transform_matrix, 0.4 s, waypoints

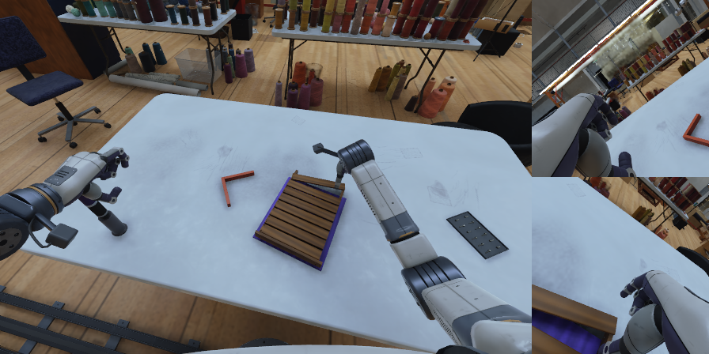R 630 -291 87, 0 0 -100, 88 -48 0, 51, tips 15 1 125, 15 91 126, 6 44 74, -10 40 66, -21 39 59. L 468 299 301, 54 -20 -82, -77 28 -57, 27, tips 16 -18 106, 16 -76 107, 6 -43 75, -10 -40 66, -21 -39 59. Base. Head -3 49. Camera 127 -4 685, 65 -3 -76, -5 -100 0
right matrix: 0.480 0.877 0.000 0.630 0.877 -0.480 -0.002 -0.291 -0.001 0.001 -1.000 0.087; gripper: 0.051; thumb: 0.015 0.001 0.125; index: 0.015 0.091 0.126; middle: 0.006 0.044 0.074; ring: -0.010 0.040 0.066; little: -0.021 0.039 0.059
left matrix: -0.347 -0.769 0.537 0.468 -0.938 0.282 -0.202 0.299 0.004 -0.574 -0.819 0.301; gripper: 0.027; thumb: 0.016 -0.018 0.106; index: 0.016 -0.076 0.107; middle: 0.006 -0.043 0.075; ring: -0.010 -0.040 0.066; little: -0.021 -0.039 0.059
base: 0.000 0.000 0.000
head: -0.047 0.862

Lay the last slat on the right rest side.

right matrix: 0.331 0.944 -0.001 0.649 0.944 -0.331 0.006 -0.234 0.005 -0.003 -1.000 0.070; gripper: 0.029; thumb: 0.015 0.018 0.125; index: 0.015 0.076 0.126
left matrix: -0.347 -0.769 0.537 0.469 -0.938 0.282 -0.202 0.300 0.004 -0.574 -0.819 0.301; middle: 0.006 -0.043 0.074
